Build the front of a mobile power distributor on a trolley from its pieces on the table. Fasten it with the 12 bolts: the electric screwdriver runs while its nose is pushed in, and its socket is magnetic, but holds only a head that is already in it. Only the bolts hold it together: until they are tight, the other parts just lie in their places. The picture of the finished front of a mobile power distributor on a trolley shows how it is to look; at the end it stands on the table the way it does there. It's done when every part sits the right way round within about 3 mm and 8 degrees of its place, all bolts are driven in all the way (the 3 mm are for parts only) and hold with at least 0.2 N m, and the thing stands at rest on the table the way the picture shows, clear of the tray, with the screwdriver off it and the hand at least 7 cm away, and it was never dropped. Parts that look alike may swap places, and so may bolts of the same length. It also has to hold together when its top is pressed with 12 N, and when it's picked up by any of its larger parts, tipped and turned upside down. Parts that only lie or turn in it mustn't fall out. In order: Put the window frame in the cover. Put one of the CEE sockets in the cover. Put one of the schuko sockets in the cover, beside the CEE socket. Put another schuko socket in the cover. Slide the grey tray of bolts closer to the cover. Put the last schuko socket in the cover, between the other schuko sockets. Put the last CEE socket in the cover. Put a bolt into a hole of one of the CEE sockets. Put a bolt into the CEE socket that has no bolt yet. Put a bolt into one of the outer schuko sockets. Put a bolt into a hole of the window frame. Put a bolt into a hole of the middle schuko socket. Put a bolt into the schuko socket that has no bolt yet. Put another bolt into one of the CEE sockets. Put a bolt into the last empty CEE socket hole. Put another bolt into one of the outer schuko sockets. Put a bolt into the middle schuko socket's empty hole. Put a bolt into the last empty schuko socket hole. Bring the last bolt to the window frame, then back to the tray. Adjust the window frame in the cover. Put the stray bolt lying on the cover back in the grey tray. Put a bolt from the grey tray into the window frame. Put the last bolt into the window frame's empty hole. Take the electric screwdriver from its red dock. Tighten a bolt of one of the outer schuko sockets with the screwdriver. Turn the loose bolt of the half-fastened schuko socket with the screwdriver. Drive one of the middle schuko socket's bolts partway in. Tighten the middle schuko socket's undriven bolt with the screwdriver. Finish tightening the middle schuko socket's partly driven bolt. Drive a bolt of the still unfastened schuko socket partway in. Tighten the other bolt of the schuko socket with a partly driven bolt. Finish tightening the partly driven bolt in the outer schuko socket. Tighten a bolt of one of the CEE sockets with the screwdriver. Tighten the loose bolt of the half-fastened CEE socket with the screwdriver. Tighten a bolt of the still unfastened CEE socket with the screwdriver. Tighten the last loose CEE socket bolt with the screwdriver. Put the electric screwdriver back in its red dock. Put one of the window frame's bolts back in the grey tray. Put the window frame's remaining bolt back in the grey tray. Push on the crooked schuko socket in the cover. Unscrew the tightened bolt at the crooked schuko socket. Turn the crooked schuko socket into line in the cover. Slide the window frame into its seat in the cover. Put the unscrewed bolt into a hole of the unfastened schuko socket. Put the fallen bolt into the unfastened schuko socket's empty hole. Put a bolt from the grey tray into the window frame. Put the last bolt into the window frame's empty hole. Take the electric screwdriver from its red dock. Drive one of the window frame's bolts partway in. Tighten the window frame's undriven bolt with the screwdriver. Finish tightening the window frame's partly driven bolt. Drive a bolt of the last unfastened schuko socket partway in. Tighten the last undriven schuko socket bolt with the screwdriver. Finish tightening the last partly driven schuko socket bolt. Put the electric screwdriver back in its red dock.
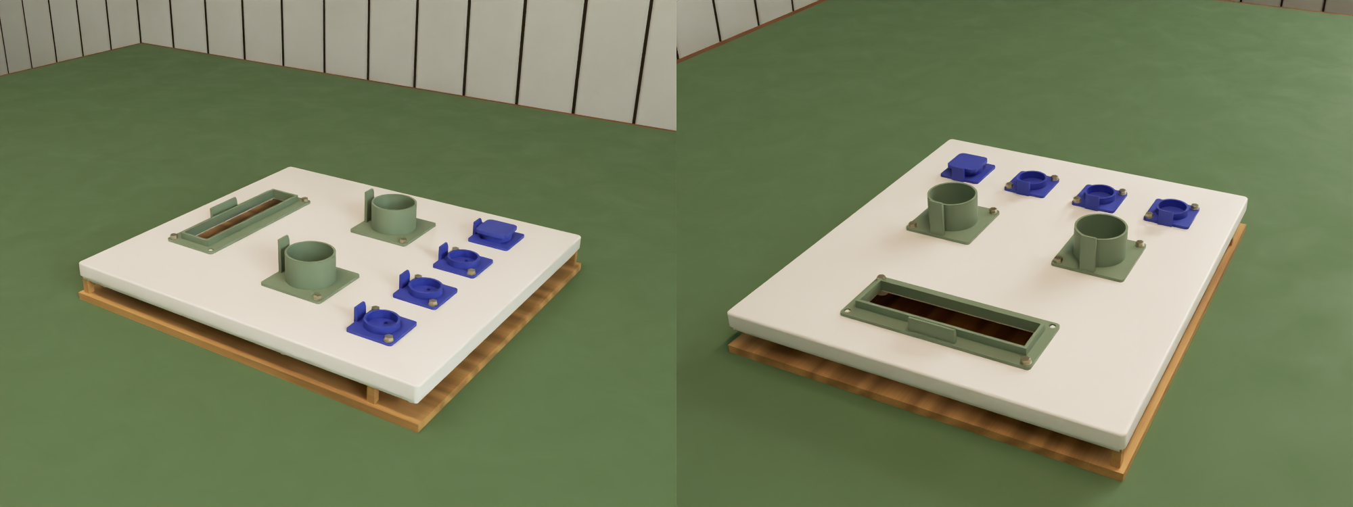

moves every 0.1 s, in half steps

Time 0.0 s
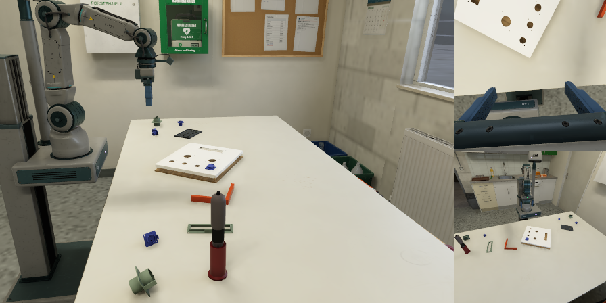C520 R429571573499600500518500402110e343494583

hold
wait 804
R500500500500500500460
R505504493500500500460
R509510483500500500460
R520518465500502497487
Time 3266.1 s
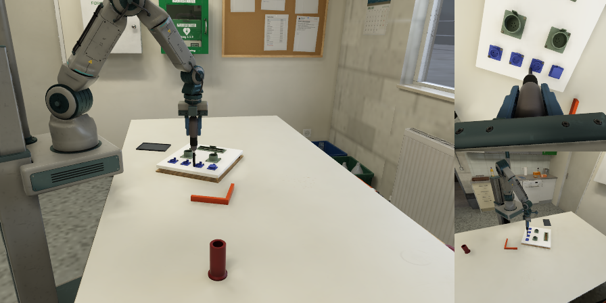C520 R471603569500600501600500504034e428481523

hold
hold
hold
hold
hold
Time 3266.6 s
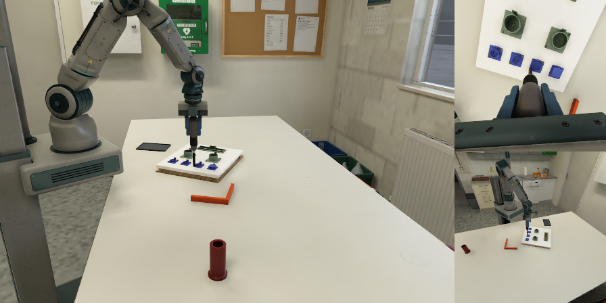C520 R471603569500600501600500504034e428481523

hold
R503502500
R508496500500500503500
R516496499500500508500
R524500500499500514500
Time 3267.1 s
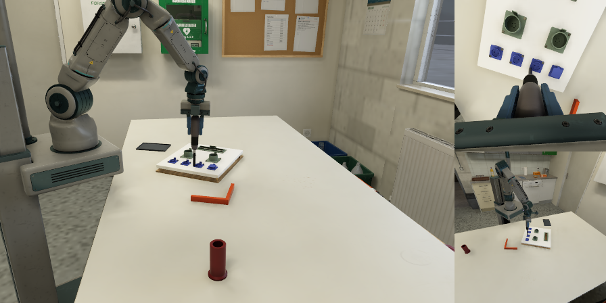C520 R473602569495600501600505504034e430483522

R527500500499500517500
R528502501499500520500
R528502501499500520500
R530504503499500520500e548546491
R530506503499500520500
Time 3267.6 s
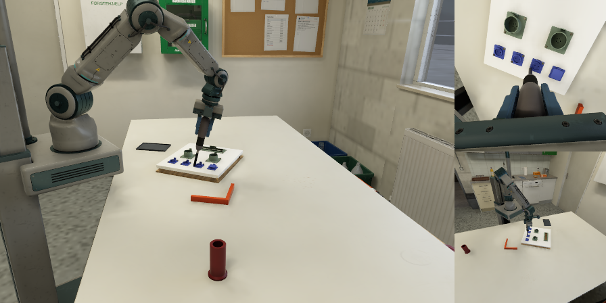C520 R480603569474597499597526504034e442493520

R530508503501500521500
R524508502501500518500
R520508504501500516500
R514504503500502511500
R510502502501502507500
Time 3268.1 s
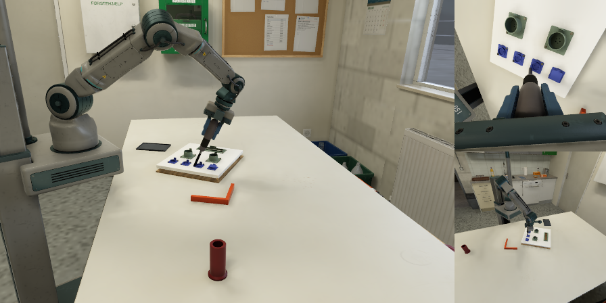C520 R485604570459591498591541503034e452505520

R504494502503500503500
R500488500
R500488500
hold
hold
hold
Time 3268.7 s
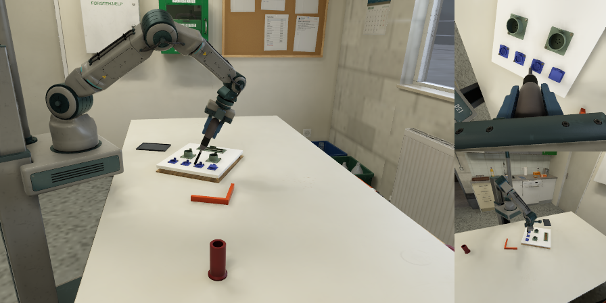C520 R485603570459591499591541504034e452505520

hold
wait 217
R500492500499502501500
R500484500
R500478503500508497500
R497474506500518494500
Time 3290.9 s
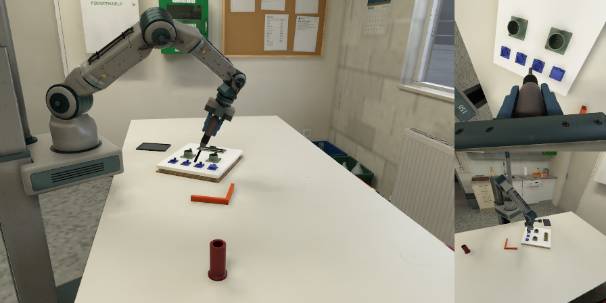C520 R486600570460591501591540500034e451504520

R495474507498534489500
R493476507496546484500
R493478507496556481500
R493482507495562480500
R493486507489566480500
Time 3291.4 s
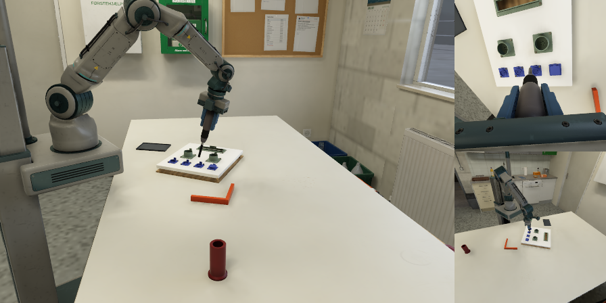C520 R484595572477597512586526456034e440491520

R490486507488566481500
R490486504487566482500
R491484502485566484500
R491484502483560488500
R493486501485552489500
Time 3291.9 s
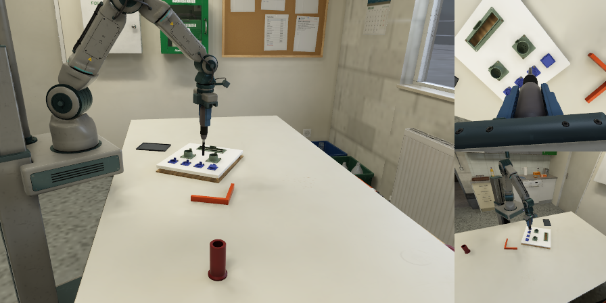C520 R482592573497600506550506414034e426480529

R494490500488540492500
R496492498490528495500
R497496500496514498500
R497498500499506499500
R499498499
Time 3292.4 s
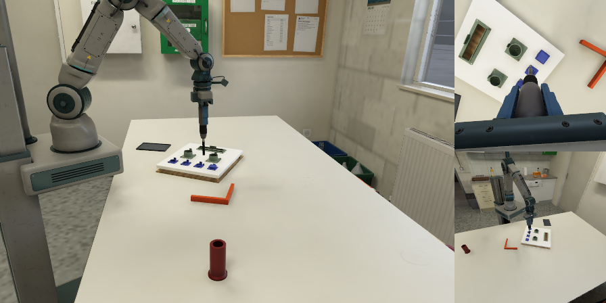C520 R481591572501600500534500406034e422478534

hold
hold
hold
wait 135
R500504500
R500516500
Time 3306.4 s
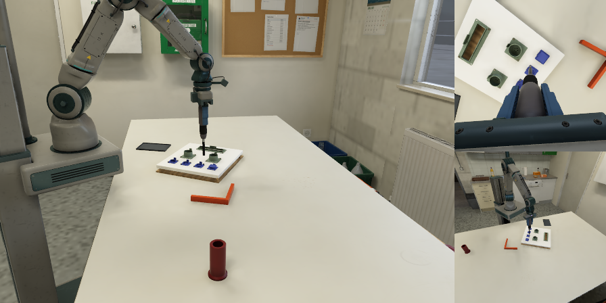C520 R481592572501600500534500406034e422478534

R500528500
R500536500
R500534500e524516500
R500522500
R499510499
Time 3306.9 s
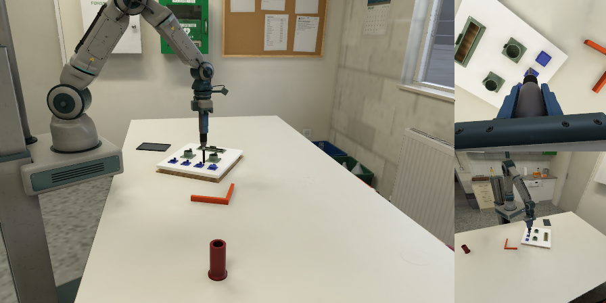C520 R482600572501600500534500406034e427481535

hold
hold
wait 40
R500500500
R500502500
R499502501
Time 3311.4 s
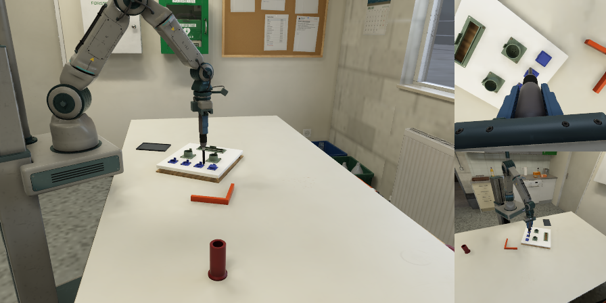C520 R481600572501600500534500406034e427481535

R499502501
R500502500
R499504499
R499506499
R499508499
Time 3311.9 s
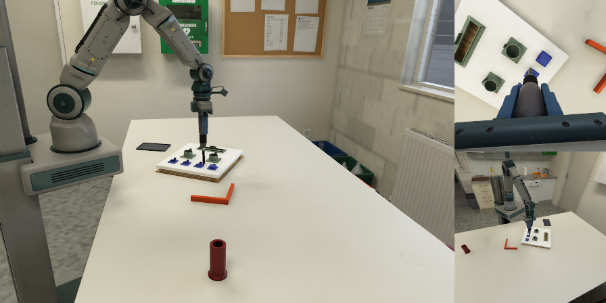C520 R481601572502600501534500406034e427481535

hold
R499508499
hold
hold
hold
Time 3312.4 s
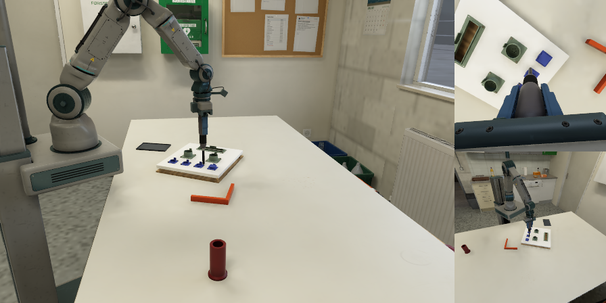C520 R481601572501600500534500406034e427482535

hold
hold
R501506499500500500500
hold
R500506500
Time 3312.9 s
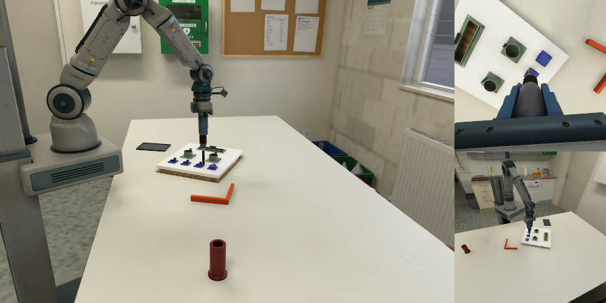C520 R481601572501600500534500406034e428482535

hold
hold
hold
hold
hold
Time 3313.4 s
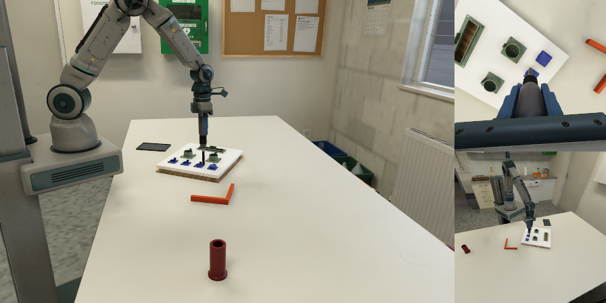C520 R481602572501600500534500406034e428482535

hold
hold
hold
hold
hold
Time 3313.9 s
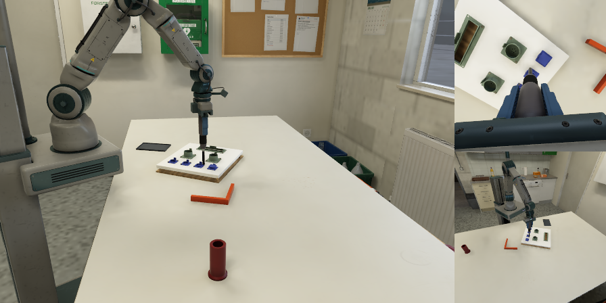C520 R481602572501600500534500406034e428482535

hold
hold
hold
hold
hold
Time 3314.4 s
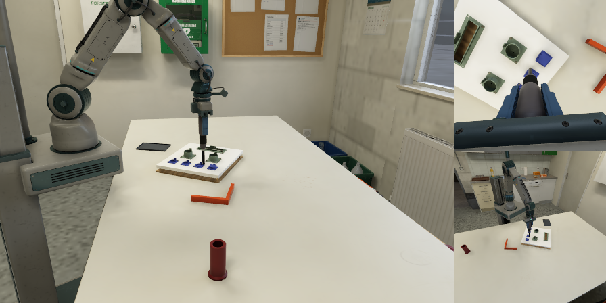C520 R481602572501600500534500406034e428482535

hold
hold
hold
hold
hold
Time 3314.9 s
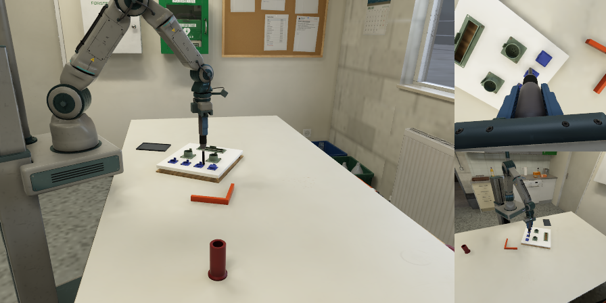C520 R481602572501600500534500406034e428482535

hold
hold
hold
hold
hold
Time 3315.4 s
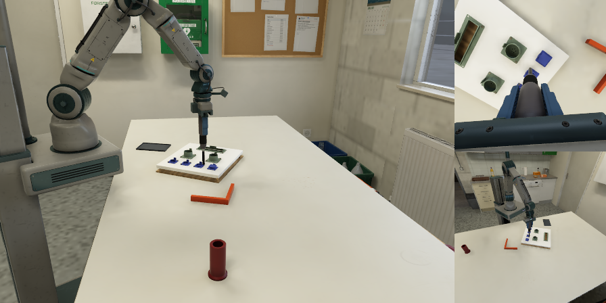C520 R481602572501600500534500406034e428482535

hold
hold
hold
hold
hold
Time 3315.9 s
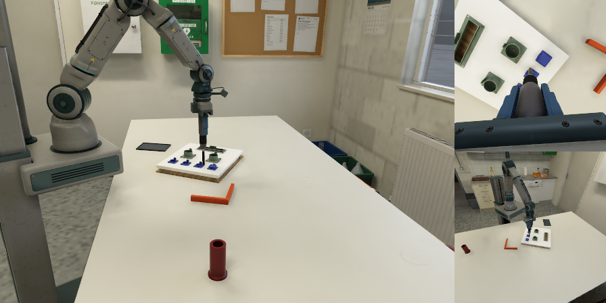C520 R481602572501600500534500406034e428482535

hold
hold
hold
hold
hold
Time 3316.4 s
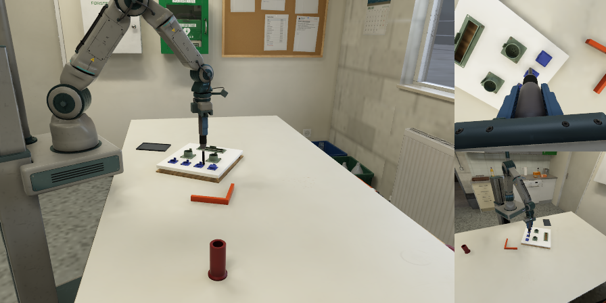C520 R481602572501600500534500406034e428482535

hold
hold
hold
hold
R500506500
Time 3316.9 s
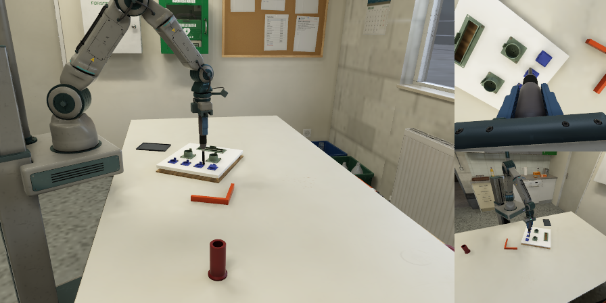C520 R481602572501600500534500406034e428482535

hold
hold
hold
R500506500
hold
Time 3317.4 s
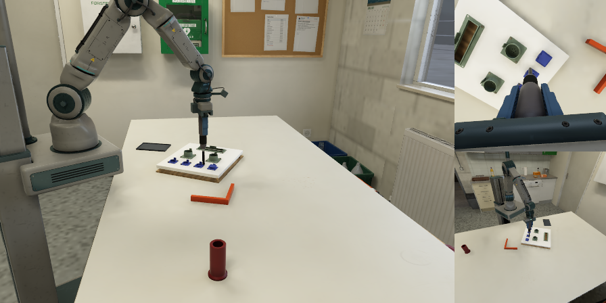C520 R481602572501600500534500406034e428482535

hold
hold
hold
R500506500
hold
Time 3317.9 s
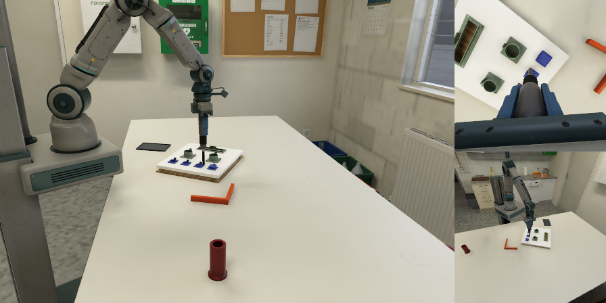C520 R481602572501600500534500406034e428482535

R500506500
hold
R500508500
hold
hold
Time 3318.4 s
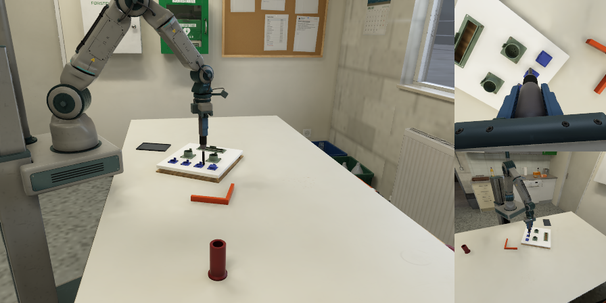C520 R481602572501600500534500406034e428482535

hold
hold
hold
hold
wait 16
R500502500501500501500
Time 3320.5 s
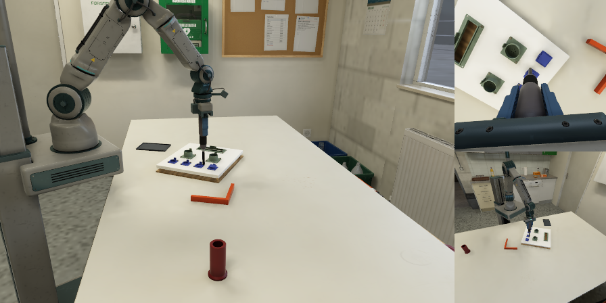C520 R481602572501600500534500406034e428482535

R500498497504500502500
R502498490508500503500
R506500483513500505500
R509502478517500506500
R509502475520500506500
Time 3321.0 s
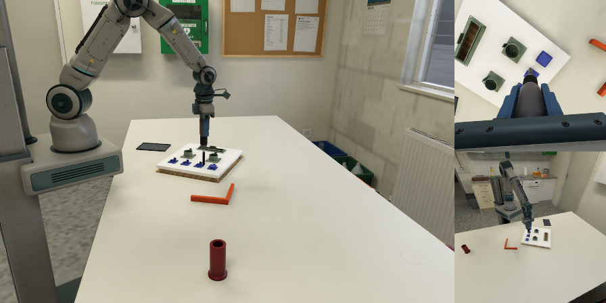C520 R482602569497600510534510407034e430483528

R511504474520500506500
R511506474520500506500
R511508474521500508500
R510508472521500508500
R508508476520500506500
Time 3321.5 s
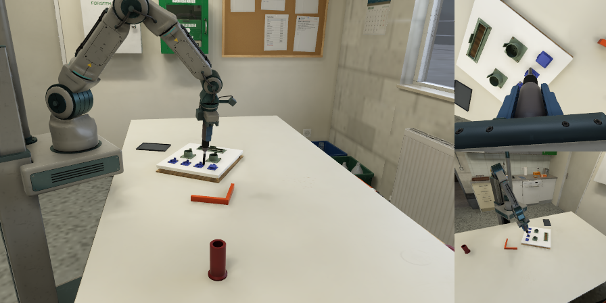C520 R485603562489595530533532411034e434487512

R506508480515502505500
R503504486511500503500
R503500489508500503500
R503496494
R501490499
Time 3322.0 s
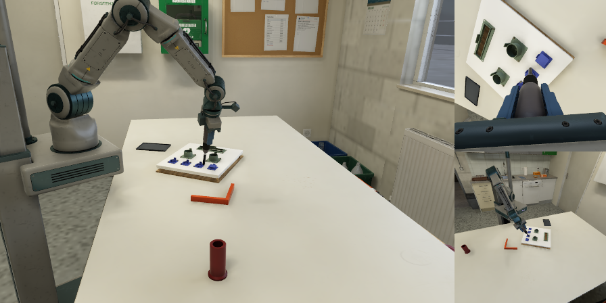C520 R486604559486591540531542415034e436491504

R500488500
R499492499501500501500
hold
R500500500
hold
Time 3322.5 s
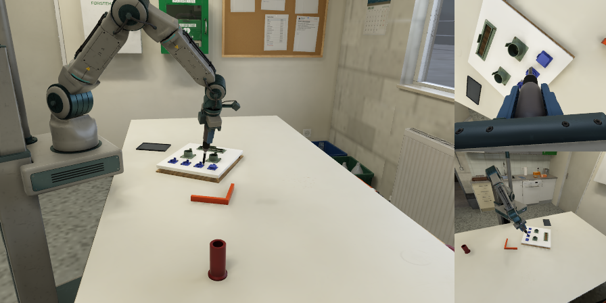C520 R486603559486591540531542415034e436491504

hold
hold
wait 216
R500492497
R500484494
R502476479499504499500
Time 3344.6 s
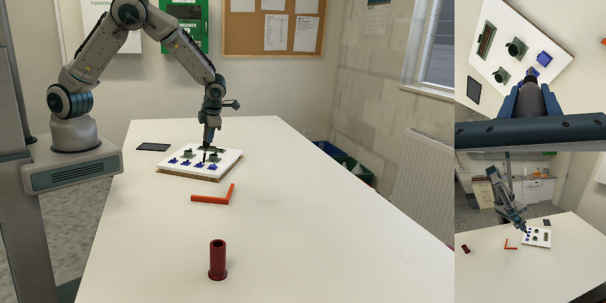C520 R486602558486591540531542415034e435490504

R504472461496506498500
R508470435496510498500
R512474416493514498500
R513480399492516497500
R513486393490518498500
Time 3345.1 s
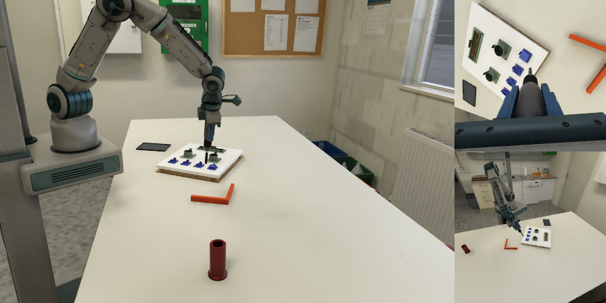C520 R489596541492593536523537410034e427485500

R511488389490518498500e474492472
R510486390490518498500
R510486390490518498500
R511486391490518498500
R516486390490518498500
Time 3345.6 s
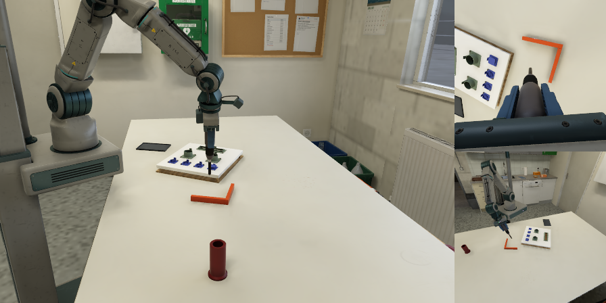C520 R491593512498596529508529405034e421483494

R516484387489518500500
R513484387490518501500
R510484390490518501500
R511484389490518501500
R513482387489518500500
